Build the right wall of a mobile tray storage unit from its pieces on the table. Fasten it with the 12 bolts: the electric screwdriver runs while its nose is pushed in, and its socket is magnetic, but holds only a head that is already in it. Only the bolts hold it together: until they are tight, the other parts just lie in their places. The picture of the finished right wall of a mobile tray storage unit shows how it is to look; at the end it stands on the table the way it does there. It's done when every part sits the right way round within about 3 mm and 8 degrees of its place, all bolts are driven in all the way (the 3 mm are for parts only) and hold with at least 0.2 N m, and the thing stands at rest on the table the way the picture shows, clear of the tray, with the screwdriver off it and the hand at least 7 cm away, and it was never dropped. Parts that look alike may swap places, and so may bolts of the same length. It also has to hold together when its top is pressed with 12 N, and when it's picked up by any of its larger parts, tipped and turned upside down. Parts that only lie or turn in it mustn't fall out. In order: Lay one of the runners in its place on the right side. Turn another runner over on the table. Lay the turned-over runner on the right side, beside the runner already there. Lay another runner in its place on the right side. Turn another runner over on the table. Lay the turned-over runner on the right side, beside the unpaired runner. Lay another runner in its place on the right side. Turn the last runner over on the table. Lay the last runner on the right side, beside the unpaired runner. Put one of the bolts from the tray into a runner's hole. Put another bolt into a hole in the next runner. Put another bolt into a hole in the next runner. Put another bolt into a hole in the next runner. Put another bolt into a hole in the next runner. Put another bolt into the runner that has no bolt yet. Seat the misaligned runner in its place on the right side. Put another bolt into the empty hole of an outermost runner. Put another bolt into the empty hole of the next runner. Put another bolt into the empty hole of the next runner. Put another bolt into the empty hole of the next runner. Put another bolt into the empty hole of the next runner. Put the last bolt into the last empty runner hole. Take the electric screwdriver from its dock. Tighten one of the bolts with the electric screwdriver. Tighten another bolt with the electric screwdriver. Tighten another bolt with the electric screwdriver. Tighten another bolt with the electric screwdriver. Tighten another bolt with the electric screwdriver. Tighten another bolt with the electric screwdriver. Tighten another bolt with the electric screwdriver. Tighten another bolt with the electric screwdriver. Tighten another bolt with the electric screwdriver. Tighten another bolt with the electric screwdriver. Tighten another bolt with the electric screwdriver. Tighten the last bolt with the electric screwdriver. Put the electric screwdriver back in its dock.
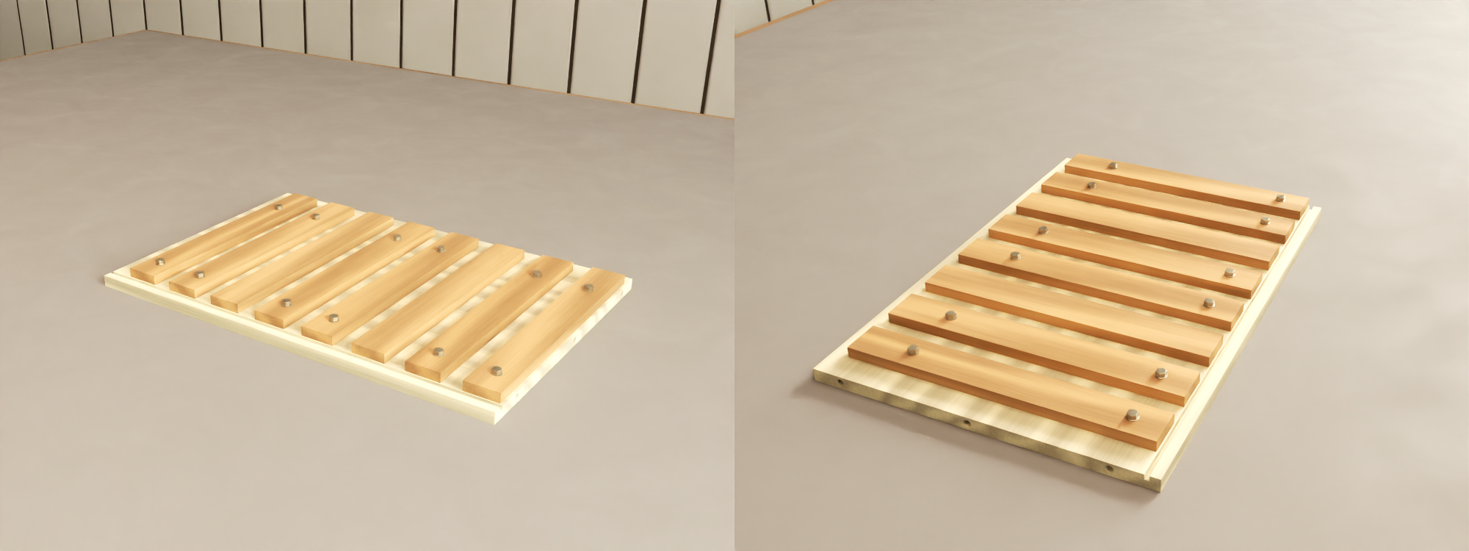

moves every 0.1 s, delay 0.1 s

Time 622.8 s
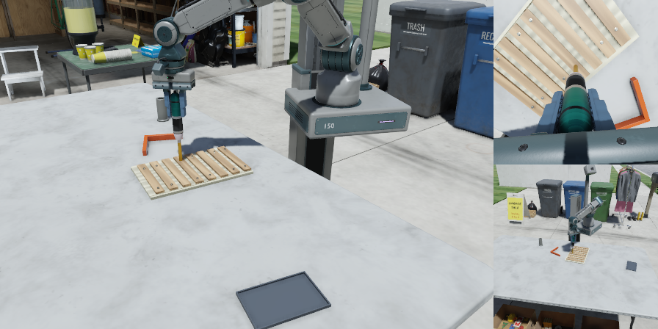C527 R449601528500600501401500517030e530510520

hold
hold
hold
hold
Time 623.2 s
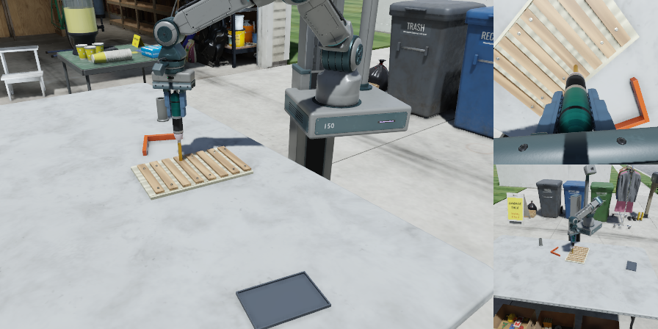C527 R449601528500600501401500517030e530510520

hold
hold
hold
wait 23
R503503502499500502500
